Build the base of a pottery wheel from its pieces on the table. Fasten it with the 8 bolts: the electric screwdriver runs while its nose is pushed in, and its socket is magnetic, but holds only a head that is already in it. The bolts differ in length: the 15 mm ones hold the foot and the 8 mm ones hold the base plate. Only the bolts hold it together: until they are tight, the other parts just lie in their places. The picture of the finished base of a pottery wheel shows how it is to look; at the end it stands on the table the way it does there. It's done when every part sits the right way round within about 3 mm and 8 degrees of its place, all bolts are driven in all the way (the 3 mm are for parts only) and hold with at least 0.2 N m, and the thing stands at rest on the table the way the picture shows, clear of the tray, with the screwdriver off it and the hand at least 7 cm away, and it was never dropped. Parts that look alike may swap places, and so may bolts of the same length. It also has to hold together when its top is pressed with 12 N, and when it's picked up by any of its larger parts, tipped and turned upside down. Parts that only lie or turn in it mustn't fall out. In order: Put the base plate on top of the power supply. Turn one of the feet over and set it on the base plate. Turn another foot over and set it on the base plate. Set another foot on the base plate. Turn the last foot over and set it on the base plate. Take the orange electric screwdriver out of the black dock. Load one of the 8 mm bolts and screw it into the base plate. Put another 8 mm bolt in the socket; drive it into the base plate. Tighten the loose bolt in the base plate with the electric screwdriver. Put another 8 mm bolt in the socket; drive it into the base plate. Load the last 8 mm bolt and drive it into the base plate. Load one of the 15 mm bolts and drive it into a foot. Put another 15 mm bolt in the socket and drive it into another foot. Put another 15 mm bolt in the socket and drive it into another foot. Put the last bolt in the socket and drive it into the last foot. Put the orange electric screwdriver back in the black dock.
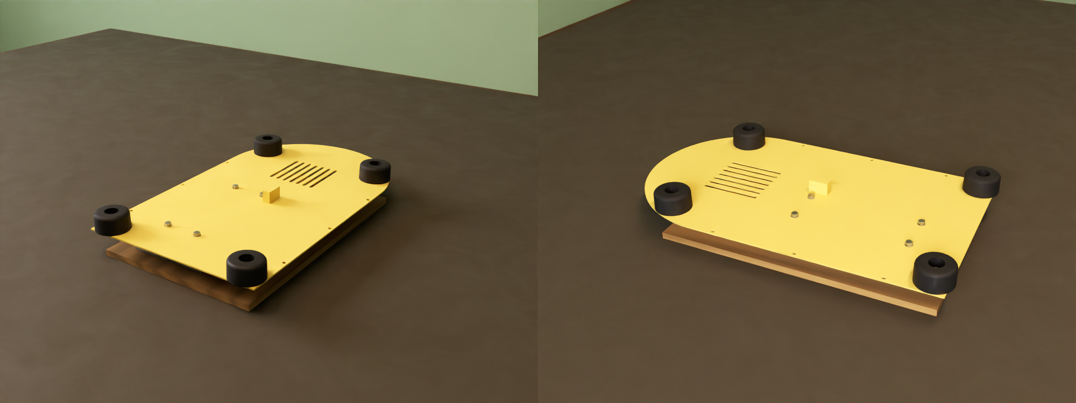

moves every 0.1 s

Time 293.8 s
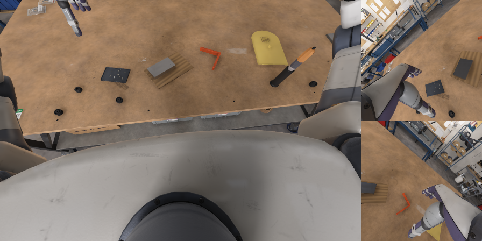C569 R545542375500600500489500599096t515488623i521606624m504606625r487607622l472604602e605545318 L429553352500600499512499401096t515512623i521394624m504394625r487393622l472396602e382560292 E493569

hold
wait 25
E500491
E498467
E497436
E495411
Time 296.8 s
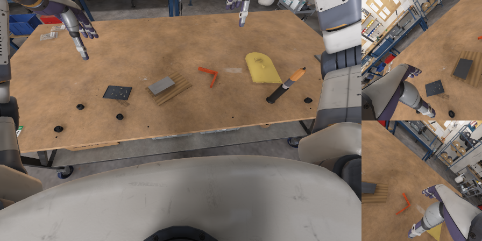C559 R544544372500600500488500599096t515488623i521606624m504606625r487607622l472604602e604547316 L428555348500600499513499401096t515512623i521394624m504394625r487393622l472396602e381563288 E493559

E495405
E496420
E498451
hold
hold
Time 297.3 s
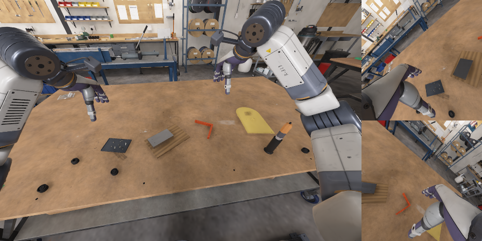C540 R542550368500600500486500599096t515488623i521606624m504606625r487607622l472604602e603553313 L426561342500600499514499401096t515512623i521394624m504394625r487393622l472396602e380569281 E492540

hold
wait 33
R499500500500500501500
R497501499499500503500
R494503498498500505500
R490504498497499508500e503503498
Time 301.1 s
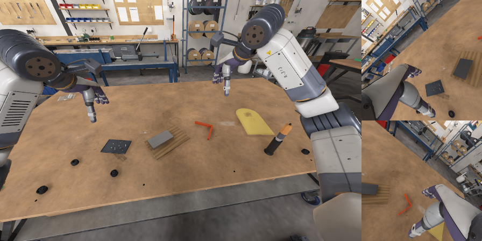C540 R540551368497600499486500599096t515488623i521606624m504606625r487607622l472604602e603554313 L426561342500600499514499401096t515512623i521394624m504394625r487393622l472396602e380569281 E492540

R486505496496499512500
R483505494495500516500e506506496
R479505492493500519500e507508495
R477502491491501522500e507508495
R475499488489501526500e508509494
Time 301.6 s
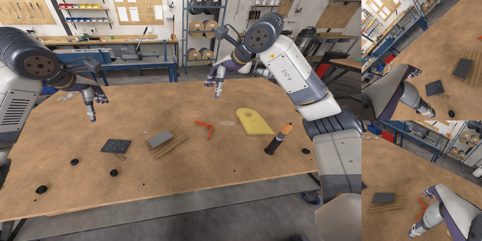C540 R530552364469595490485506599096t515488623i521606624m504606625r487607622l472604602e605556311 L426560342500600499514499401096t515512623i521394624m504394625r487393622l472396602e380568281 E492540

R474497485486502528500e509512492 Le499499499
R473492484483503531500e509512492
R474486482479504534500e510512490
R477482481475505536500e511514489
R481474483472506538500e511513488
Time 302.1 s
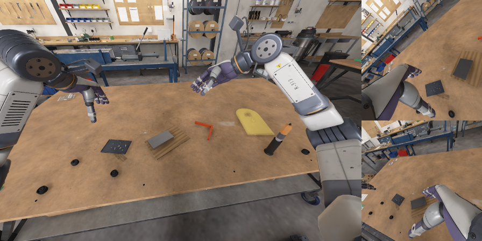C540 R515547355425558468481528594096t515488623i521606624m504606625r487607622l472604602e610563307 L426561342500600499514499401096t515512623i521394624m504394625r487393622l472396602e380569281 E492540

R486468485468506539500e512514488
R494461489463507540500e512513487
R502458495458507542500e512513485
R511455502454506542500
R520456509451505543500e513511483
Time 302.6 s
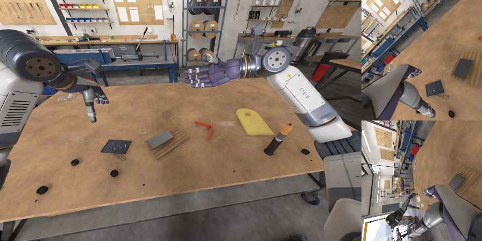C540 R512525351409474469459562567096t515488623i521606624m504606625r487607622l472604602e615569300 L426562342500600499514499401096t515512623i521394624m504394625r487393622l472396602e380569281 E492540

R528460517448504543500
R532465524447503542500e512507485
R533471528446500542500e509504488
R530478530447497541500
R524486531448495539500e503499496
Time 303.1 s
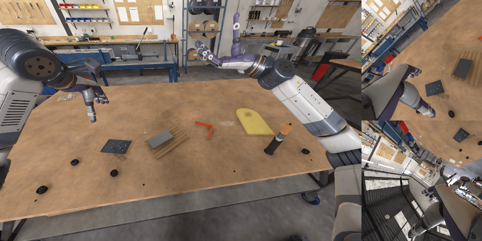C540 R527506362447418520419556516096t515488623i521606624m504606625r487607622l472604602e620572294 L426561342500600499514499401096t515512623i521394624m504394625r487393622l472396602e380568281 E492540

R517496531448494538500
R510506531448493536500
R504518528448493533500
R500529526447494530500e500491502
R497539520447495528500
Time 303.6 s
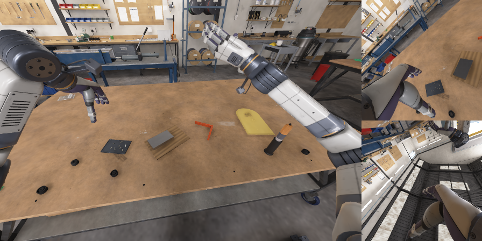C540 R535511381490455589403486482096t515488623i521606624m504606625r487607622l472604602e620569295 L426562342500600499514499401096t515512623i521394624m504394625r487393622l472396602e380569281 E492540

R494548515446496526500
R495555508446498524500e501492501
R500555502447502522500
R508552497450507519500
R515546492455511515500
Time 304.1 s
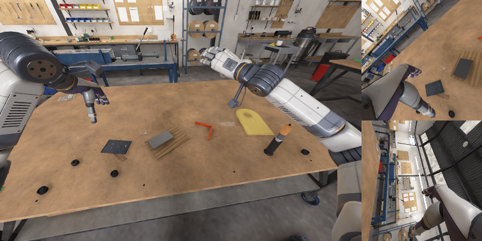C540 R535540385492540591419444517096t515488623i521606624m504606625r487607622l472604602e620567295 L426562342500600499514499401096t515512623i521394624m504394625r487393622l472396602e380569281 E492540

R520539489460514512500
R523534486464515510500
R523530483467515509500
R522526481470515507500
R520523478473515506500
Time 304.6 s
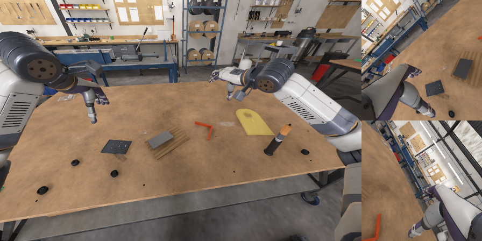C540 R544558378497582557438454563096t515488623i521606624m504606625r487607622l472604602e622565293 L426562342500600499514499401096t515512623i521394624m504394625r487393622l472396602e380569281 E492540

R518520477475514504500
R516517477478512503500
R514514479480511502500
R513511480482510502500
R511509481485509501500
